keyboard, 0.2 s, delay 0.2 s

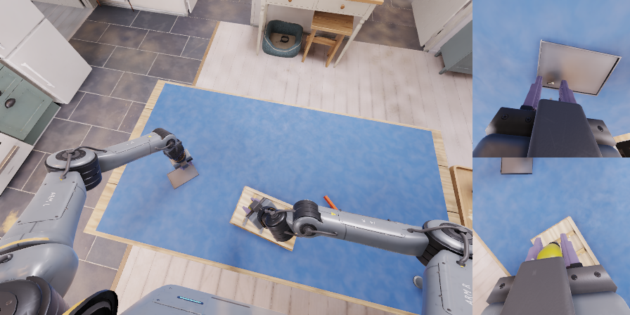R 56 731 79, -35 86 36, 70 -1 71, 37. L -266 900 306, 0 100 1, -84 1 -54, 36. Base. Camera 931, 0 93 36, 100 0 0

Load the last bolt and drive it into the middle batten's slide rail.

R> f2 w1 x37 L> f5 q1 x36
